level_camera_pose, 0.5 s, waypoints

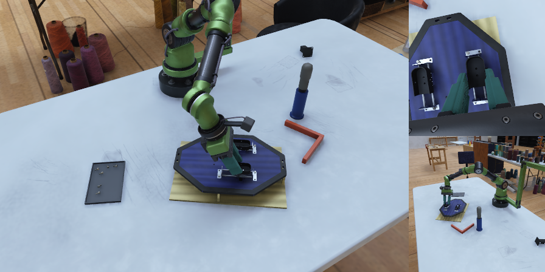R 76 675 615, 43 90 -4, -9 0 -100, 29. Camera 768, -1 68 73, 100 1 0
R519669404543590496491500400029

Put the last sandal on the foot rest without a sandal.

R519671404543590497492500400019
